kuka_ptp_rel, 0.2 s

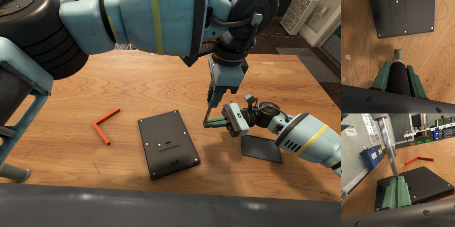R joints 66 46 -61 88 -32 63 -99, 454 -109 130, -18 98 -8, 98 18 0, 2. L joints 126 -3 -89 79 -80 93 -7, 452 -98 266, 0 0 -100, 100 1 0, 31. Torso joints 422. Base. Head 3 54. Camera 179 4 560, 59 3 -81, 5 -100 0

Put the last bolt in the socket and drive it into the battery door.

R: GRIP(4.4)
L: PTP_REL {A1 -0.07, A2 0.04, A3 -0.06, A4 0.31, A5 -0.05, A6 -0.11, A7 0.25}
L: GRIP(0.7)
